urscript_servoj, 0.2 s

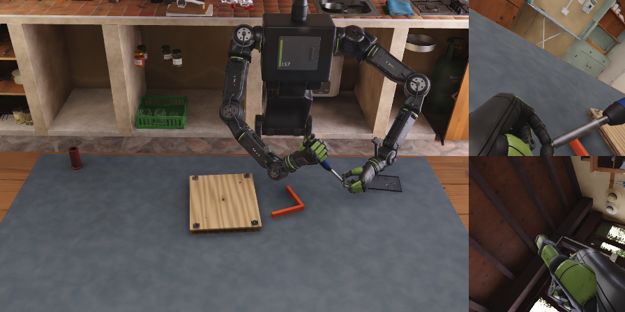R joints 44 11 -77 54 27 74 124, 462 66 281, -46 67 58, 88 29 38, 0, tips 65 95 80, 22 44 70, 5 43 72, -11 40 73, -29 44 71. L joints 61 51 -116 82 60 34 89, 477 152 78, 0 -95 -32, -100 -1 4, 0, tips 18 -39 106, 19 -52 108, 6 -43 71, -10 -40 63, -22 -39 58. Torso joints 474. Base. Camera 1916 -252 1201, -82 0 -57, 0 100 1
servoj([0.7740, 0.1973, -1.3487, 0.9357, 0.4796, 1.2846, 2.1605]) # right
rq_move(255) # right
set_thumb([0.065, 0.095, 0.080]) # right
set_index([0.022, 0.044, 0.070]) # right
set_middle([0.005, 0.043, 0.072]) # right
set_ring([-0.011, 0.040, 0.073]) # right
set_little([-0.029, 0.044, 0.071]) # right
servoj([1.0641, 0.8863, -2.0316, 1.4273, 1.0388, 0.5920, 1.5502]) # left
rq_move(255) # left
set_thumb([0.018, -0.039, 0.106]) # left
set_index([0.019, -0.052, 0.108]) # left
set_middle([0.006, -0.043, 0.071]) # left
set_ring([-0.010, -0.040, 0.063]) # left
set_little([-0.022, -0.039, 0.058]) # left
set_torso([0.474])
set_base([0.000, 0.000, 0.0000])

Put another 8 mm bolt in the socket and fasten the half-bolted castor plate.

servoj([0.7739, 0.1972, -1.3482, 0.9389, 0.4791, 1.2845, 2.1581]) # right
set_thumb([0.064, 0.095, 0.079]) # right
set_index([0.022, 0.044, 0.067]) # right
set_middle([0.005, 0.043, 0.068]) # right
set_ring([-0.012, 0.041, 0.068]) # right
set_little([-0.029, 0.044, 0.069]) # right
servoj([1.0625, 0.8954, -2.0247, 1.4376, 1.0399, 0.5837, 1.5412]) # left
rq_move(254) # left
set_thumb([0.018, -0.040, 0.106]) # left
set_index([0.019, -0.051, 0.107]) # left
set_little([-0.021, -0.039, 0.057]) # left
